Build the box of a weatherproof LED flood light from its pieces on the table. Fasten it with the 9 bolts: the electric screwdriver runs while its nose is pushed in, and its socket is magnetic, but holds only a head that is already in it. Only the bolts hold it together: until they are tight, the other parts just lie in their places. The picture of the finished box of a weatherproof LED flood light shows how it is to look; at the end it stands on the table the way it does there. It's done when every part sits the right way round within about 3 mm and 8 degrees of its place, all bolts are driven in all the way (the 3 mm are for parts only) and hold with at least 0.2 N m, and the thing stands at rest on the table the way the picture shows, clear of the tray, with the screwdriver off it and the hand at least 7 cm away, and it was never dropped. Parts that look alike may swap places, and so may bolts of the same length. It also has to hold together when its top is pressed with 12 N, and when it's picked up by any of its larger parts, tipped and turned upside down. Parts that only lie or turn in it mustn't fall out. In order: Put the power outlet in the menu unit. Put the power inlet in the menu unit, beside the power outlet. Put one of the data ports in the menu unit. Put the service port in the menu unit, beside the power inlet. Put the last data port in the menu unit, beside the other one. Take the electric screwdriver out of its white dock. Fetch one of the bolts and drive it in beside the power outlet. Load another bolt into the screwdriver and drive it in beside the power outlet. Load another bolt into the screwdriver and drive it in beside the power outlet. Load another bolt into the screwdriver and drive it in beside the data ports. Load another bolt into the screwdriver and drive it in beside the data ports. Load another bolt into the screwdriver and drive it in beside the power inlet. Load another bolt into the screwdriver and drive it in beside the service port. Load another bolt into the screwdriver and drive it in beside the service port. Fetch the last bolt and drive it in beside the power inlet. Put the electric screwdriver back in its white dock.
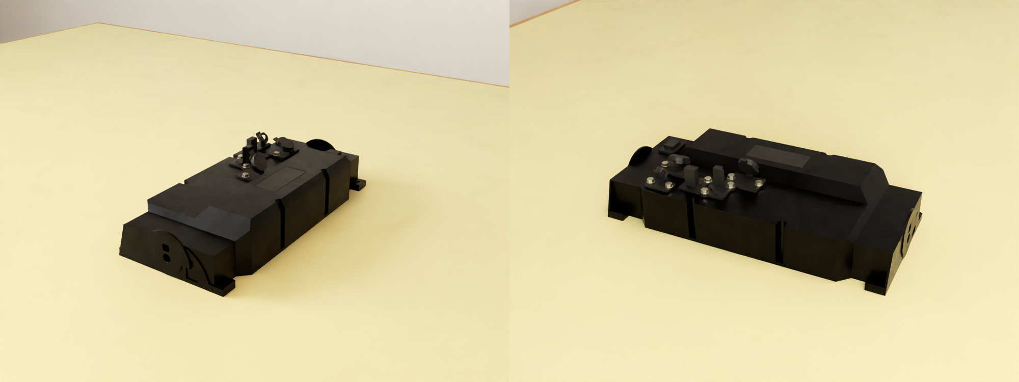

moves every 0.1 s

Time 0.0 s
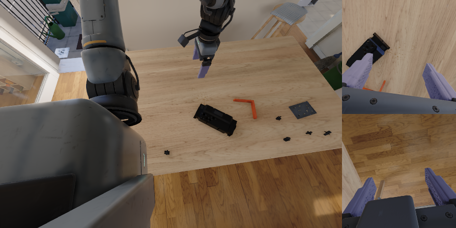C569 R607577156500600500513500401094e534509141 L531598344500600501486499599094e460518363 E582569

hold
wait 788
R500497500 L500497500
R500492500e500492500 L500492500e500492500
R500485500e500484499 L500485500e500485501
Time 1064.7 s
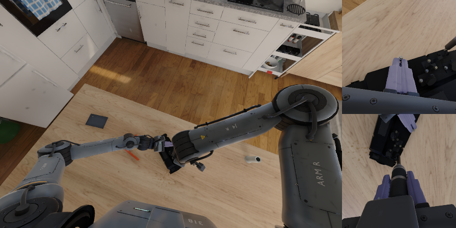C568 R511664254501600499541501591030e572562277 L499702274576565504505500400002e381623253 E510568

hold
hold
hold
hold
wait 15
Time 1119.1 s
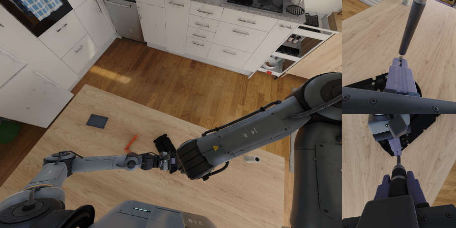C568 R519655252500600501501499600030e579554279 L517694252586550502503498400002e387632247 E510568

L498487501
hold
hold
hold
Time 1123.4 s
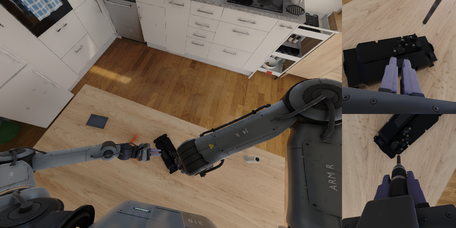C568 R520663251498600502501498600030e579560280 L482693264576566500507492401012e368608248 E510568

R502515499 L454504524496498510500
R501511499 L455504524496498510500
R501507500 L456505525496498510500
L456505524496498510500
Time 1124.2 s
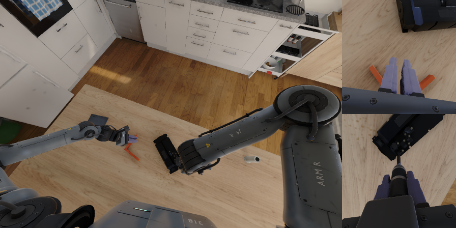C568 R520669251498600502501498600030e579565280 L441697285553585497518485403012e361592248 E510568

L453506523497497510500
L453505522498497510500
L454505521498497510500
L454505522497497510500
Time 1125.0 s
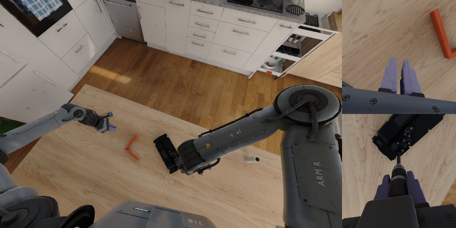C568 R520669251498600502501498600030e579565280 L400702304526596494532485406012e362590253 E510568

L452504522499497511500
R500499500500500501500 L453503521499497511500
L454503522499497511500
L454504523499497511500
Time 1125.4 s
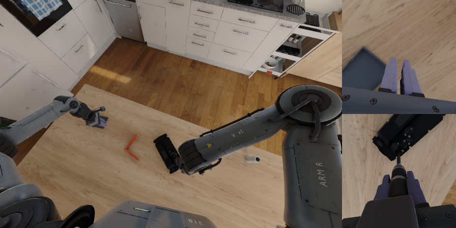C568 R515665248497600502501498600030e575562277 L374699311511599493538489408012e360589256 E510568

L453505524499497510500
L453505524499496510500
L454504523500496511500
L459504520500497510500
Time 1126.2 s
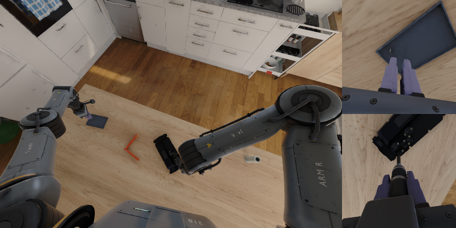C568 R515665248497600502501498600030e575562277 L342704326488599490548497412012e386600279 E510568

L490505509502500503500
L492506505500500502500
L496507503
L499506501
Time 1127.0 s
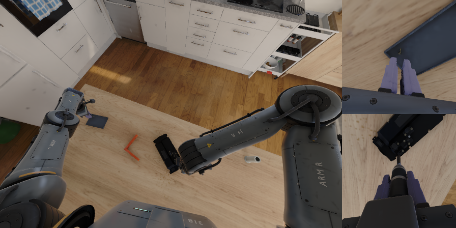C568 R515665248497600502501498600030e575562277 L338707328485598491548499412012e392605280 E510568

hold
hold
hold
hold
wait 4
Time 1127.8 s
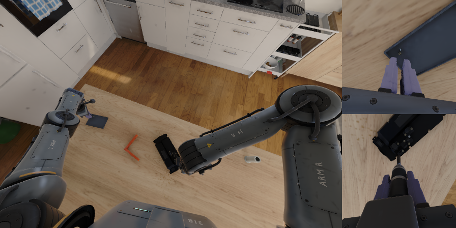C568 R515665248497600502501498600030e575562277 L338707328485598491548499412012e392605280 E510568

hold
hold
hold
hold
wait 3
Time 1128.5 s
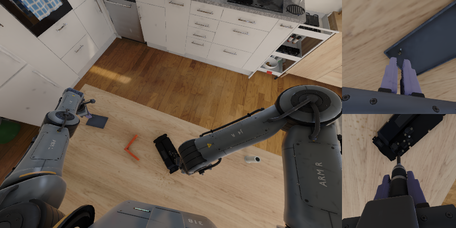C568 R515665248497600502501498600030e575562277 L338707328485598491548499412012e392605280 E510568

hold
hold
hold
hold
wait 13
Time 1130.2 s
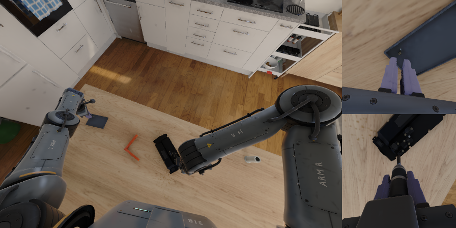C568 R515665248497600502501498600030e575562277 L338707328485598491548499412012e392605280 E510568

hold
L499501501
L499504503500500501500
L499508503501500501500e501504498
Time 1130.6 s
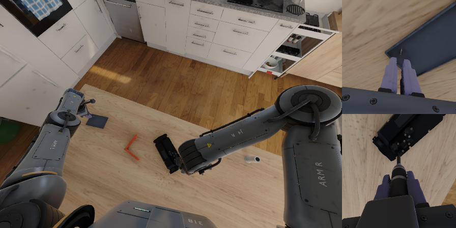C568 R515665248497600502501498600030e575562277 L338708329485598491548499412012e392606280 E510568

L500511502e499504497
L500510499499500500500e499504497
L501508498
L501505499
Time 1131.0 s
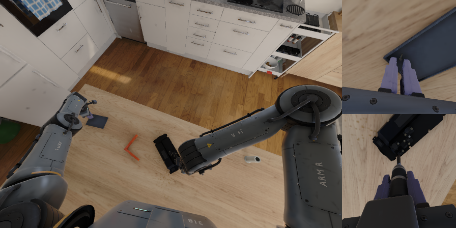C568 R515665248497600502501498600030e575562277 L338712329484598490548499412012e392608279 E510568

hold
hold
hold
hold
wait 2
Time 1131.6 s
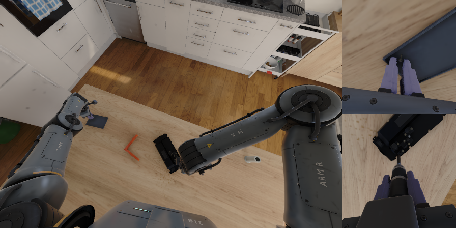C568 R515665248497600502501498600030e575562277 L338713329484598491548499412012e392608278 E510568

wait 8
L500500500500500500495
hold
hold
hold
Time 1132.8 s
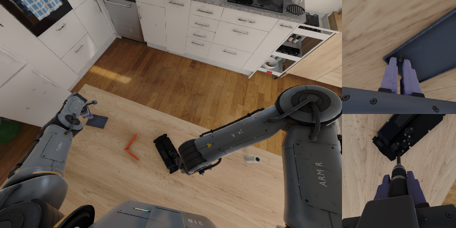C568 R515665248497600502501498600030e575562277 L338712329484598491548499412011e392608278 E510568

hold
L500500500500500500497
hold
hold
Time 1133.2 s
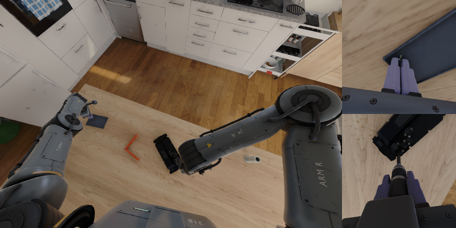C568 R515665248497600502501498600030e575562277 L338712329484598491548499412006e392608278 E510568

hold
L500498500
L500496500e496491503
L500491501
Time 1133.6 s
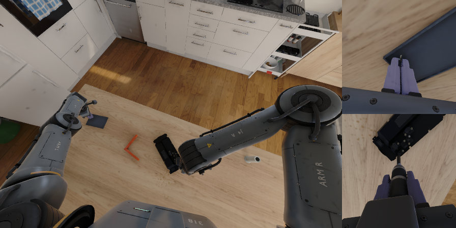C568 R515665248497600502501498600030e575562277 L338712329484598491548500412006e391606279 E510568

L500487500
L500482500e489480504
L501479500
L502483500
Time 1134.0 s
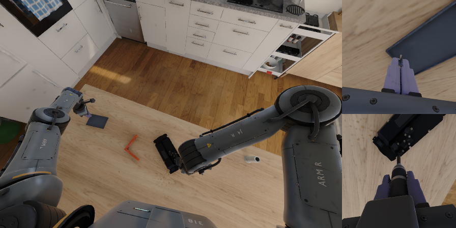C568 R520669251497600502501498600030e580565280 L344708332484598491548500412006e391600283 E510568

L500488499
L500494499
hold
hold
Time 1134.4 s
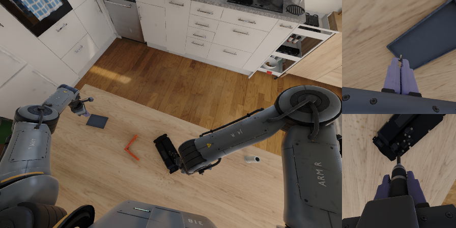C568 R520669251497600502501498600030e580565280 L344704332484598491548499412006e388596283 E510568

hold
hold
hold
hold
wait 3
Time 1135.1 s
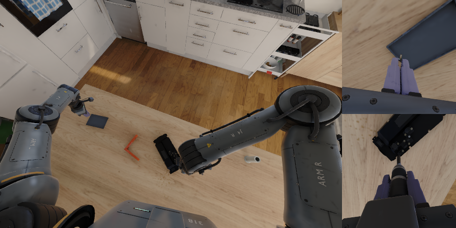C568 R520669251497600502501498600030e580565280 L344705332484598491548499412006e388596283 E510568

hold
hold
hold
hold
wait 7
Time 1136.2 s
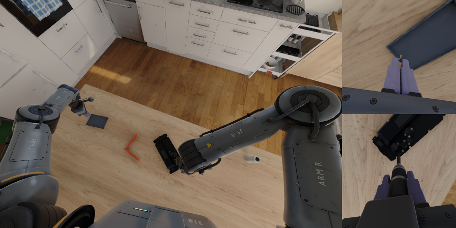C568 R520669251497600502501498600030e580565280 L344705332484598491548499412006e388596283 E510568

hold
hold
hold
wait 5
L500500499500499500500
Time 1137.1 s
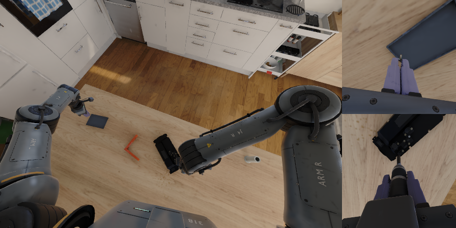C568 R520669251497600502501498600030e580565280 L344705332484598491548499412006e388596283 E510568

L501501498500497500500
L501502497500494500500
L502504496500490500500
L503505494500485500500
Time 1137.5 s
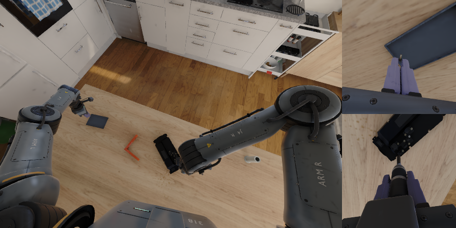C568 R520669251497600502501498600030e580565280 L344706331485598489559499419006e389597283 E510568

L504507492500480499500
L504507491500478500500
L504507491500480500500
L503505493500484500500
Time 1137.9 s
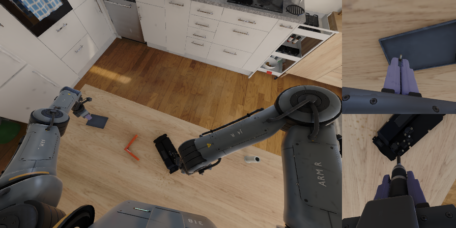C568 R520669251497600502501498600030e580565280 L346709327490598485580499440006e392602283 E510568

L502503495499489500500
L502502497499493500500
hold
L499500500500499500500
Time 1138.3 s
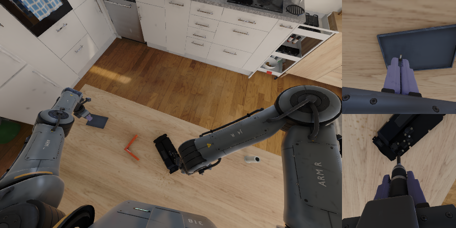C568 R520669251497600502501498600030e580565280 L347709326491598483585499448006e394605283 E510568

hold
hold
hold
hold
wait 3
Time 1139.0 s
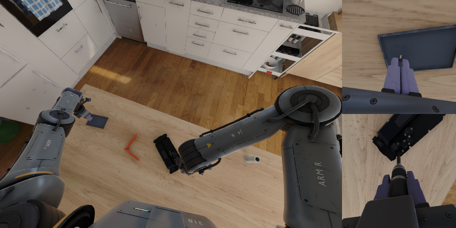C568 R520669251497600502501498600030e580565280 L347709326491598483585499448006e395605283 E510568

hold
hold
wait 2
L500502500
L500504500
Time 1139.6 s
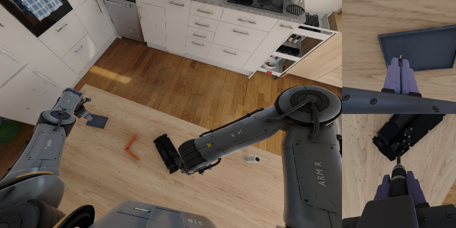C568 R520669251497600502501498600030e580565280 L347710326491598483586499448006e395606283 E510568

L501507500
L500509499
L500511500501500501500
L500510501
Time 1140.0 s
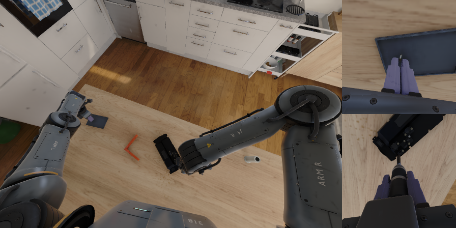C568 R520669251497600502501498600030e580565280 L347714326491598484586500448006e397609282 E510568

L500507501500500500500
L500504500500500499506
L500502501500500500500
hold
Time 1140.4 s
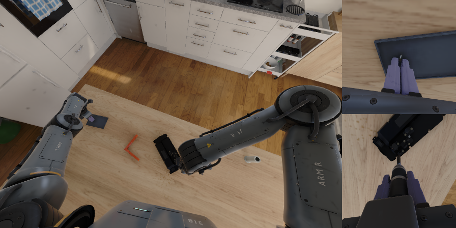C568 R520669251497600502501498600030e580565280 L347715326491598484586500448006e398612281 E510568

L501500500
hold
hold
L500499500
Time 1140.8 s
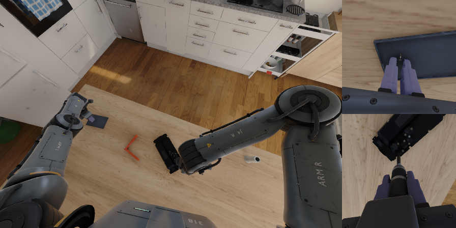C568 R520669251497600502501498600030e580565280 L347715326491598484586500448012e398611281 E510568

L500497500e496494502
L499493501
L499489501
L500488499
